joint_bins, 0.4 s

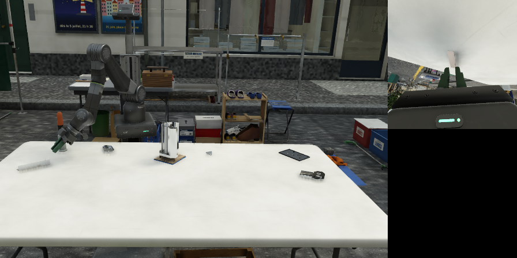R joints 39 55 96 -106 29 -56, 496 -458 840, 12 -70 -71, 91 36 -20, 14. Torso joints 445. Base. Camera 2321 -213 1518, -92 25 -31, 26 97 2

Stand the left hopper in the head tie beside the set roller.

129 137 132 84 150 169 32 128 128 128 128
